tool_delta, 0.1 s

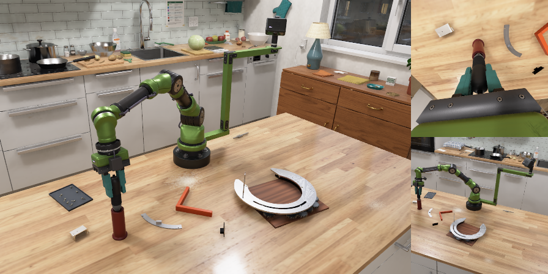R -251 574 845, 10 99 -13, 79 0 62, 30. Camera 747, 1 42 91, 100 -3 0

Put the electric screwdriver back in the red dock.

R501500505500500500470
